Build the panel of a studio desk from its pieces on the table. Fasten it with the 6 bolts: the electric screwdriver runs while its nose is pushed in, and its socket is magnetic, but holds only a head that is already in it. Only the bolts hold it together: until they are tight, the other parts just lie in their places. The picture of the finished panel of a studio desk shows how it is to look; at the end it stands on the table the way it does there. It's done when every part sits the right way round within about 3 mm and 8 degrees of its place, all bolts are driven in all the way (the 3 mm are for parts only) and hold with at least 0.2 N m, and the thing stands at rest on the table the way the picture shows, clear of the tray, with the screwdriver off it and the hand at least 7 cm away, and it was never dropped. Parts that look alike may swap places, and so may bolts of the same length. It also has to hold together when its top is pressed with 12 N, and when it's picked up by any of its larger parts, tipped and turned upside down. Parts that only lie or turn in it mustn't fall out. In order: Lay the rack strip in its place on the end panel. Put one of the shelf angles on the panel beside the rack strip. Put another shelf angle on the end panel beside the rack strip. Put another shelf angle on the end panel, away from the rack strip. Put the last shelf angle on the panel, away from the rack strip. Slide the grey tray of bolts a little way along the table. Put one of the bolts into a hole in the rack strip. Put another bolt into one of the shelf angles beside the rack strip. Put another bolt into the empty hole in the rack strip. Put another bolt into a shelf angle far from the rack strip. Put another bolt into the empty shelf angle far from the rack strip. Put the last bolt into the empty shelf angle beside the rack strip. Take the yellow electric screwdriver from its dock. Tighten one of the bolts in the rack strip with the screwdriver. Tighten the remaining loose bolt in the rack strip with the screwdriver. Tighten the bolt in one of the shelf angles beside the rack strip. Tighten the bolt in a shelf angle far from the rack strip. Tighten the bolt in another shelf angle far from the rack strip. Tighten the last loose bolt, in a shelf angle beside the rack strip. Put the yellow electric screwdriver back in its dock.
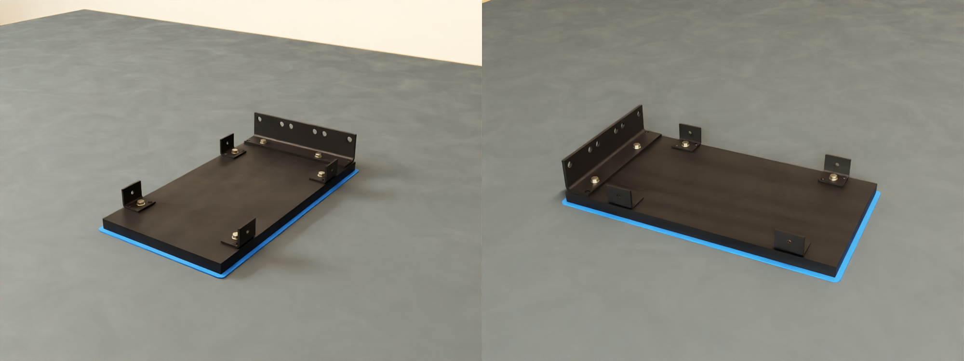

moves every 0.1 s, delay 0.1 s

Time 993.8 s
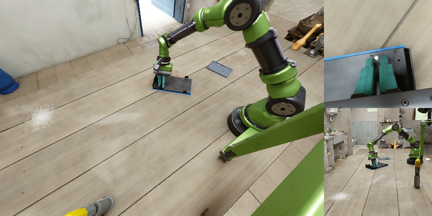C559 R492631367494596471402499518012e545532343

hold
hold
hold
hold
hold
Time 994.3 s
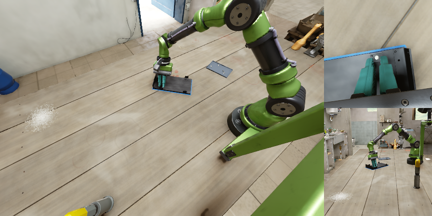C559 R492631367494596471402499518012e545532343

hold
hold
hold
hold
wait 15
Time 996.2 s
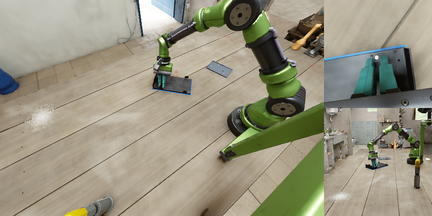C559 R492631367494596471402499518012e545532343

hold
hold
hold
hold
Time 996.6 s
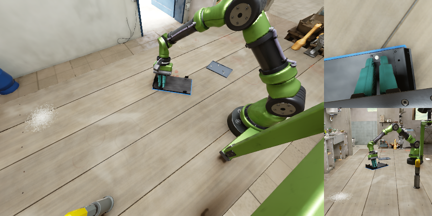C559 R492631367494596471402499518012e545532343

hold
hold
hold
hold
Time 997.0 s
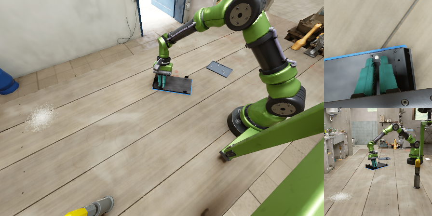C559 R492631367494596471402499518012e545532343

hold
hold
hold
hold
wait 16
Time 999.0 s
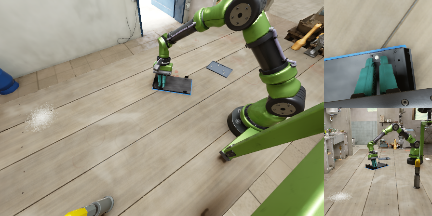C559 R492631367494596471402499518012e545532343

hold
hold
hold
hold
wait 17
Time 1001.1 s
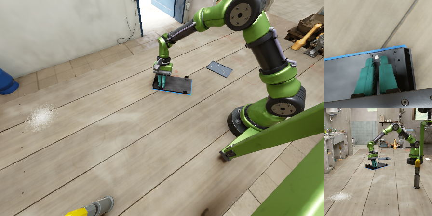C559 R492631367494596471402499518012e545532343

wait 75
R501499500
R501495500
R500491500
R500489500
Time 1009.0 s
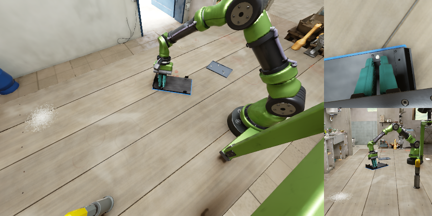C559 R492630367494596471402500518012e546532343

R500489500500501500500
R501488501500504499500
R507488504502509499505
R516488508504515499500
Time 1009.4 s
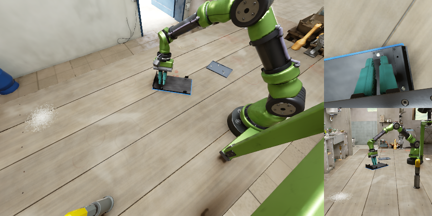C559 R493625367494596472403500522012e547530342

R524487512506521498500
R529487515506525497500
R530489516506526496497
R530491517506527495500
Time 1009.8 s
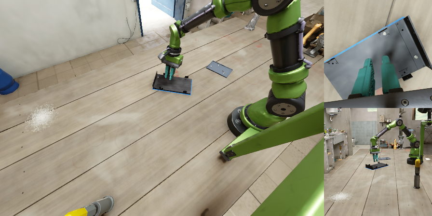C559 R504619373489598483415500553017e554521336

R529493516506527495500
R529495515505526494500
R529497515504526493500
R529499516504527493500
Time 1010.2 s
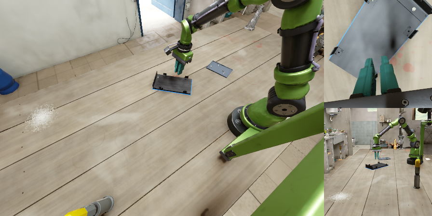C559 R516617380493600495443500582014e558516331

R529500516503527493500
R529500515502526493500
R529500515502526492500
R529499515501526492500
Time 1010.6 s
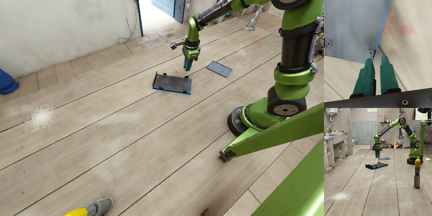C559 R529616387503600500480500598014e558516330

R529499516500526492500
R530499517499527492500
R530500516499527493500
R530500516498526493500
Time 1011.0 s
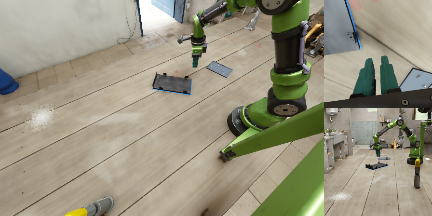C559 R542616395514599496521501598014e555519332

R529501516497526493500
R528502515497526493500
R528504515496527494500
R529505515495527494500
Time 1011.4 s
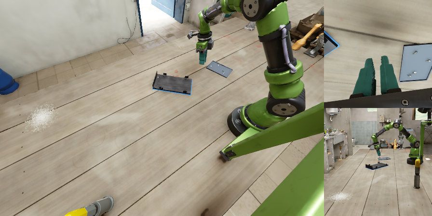C559 R555617402521597485558500582014e552525340

R531506516495526495500
R531508517494526495500
R530509516494525496500
R528510514495523497500
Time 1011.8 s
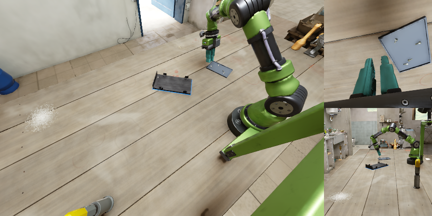C559 R568620409519593468586501552014e552535354

R521511510496518498500
R512511506497512499500
R505510503498507500500
R501507501499504500500
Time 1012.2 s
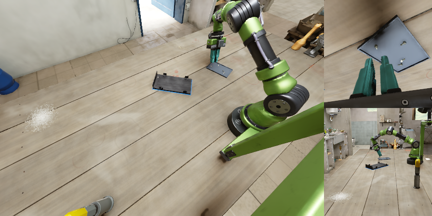C559 R576624413512590459596501529014e557543365

R500504500
hold
hold
hold
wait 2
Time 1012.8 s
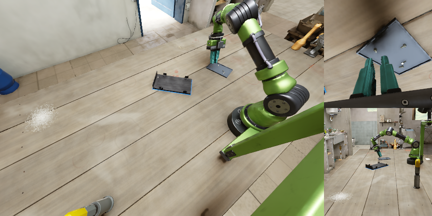C559 R576626413511590458596501527014e558545366

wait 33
R500501500498500499500
R500502500495500498500
R500503500492499498500
R500504499488499497500
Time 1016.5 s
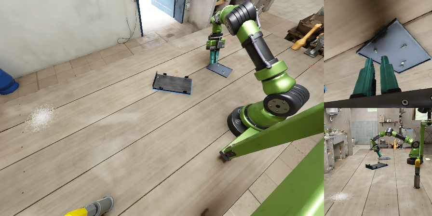C559 R576626413513587453596500527014e558547367

R500505499486499496500
R501505499486500496500
R500505499486500496500
R500506498487499497500
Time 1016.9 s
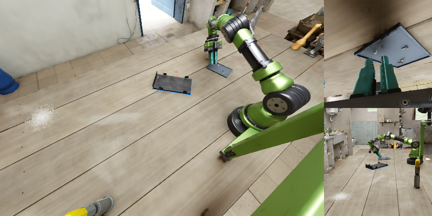C559 R576628413519575437596500528014e562558375

R499506498490500498500
R499506499494500498500
R500505500
R500503500
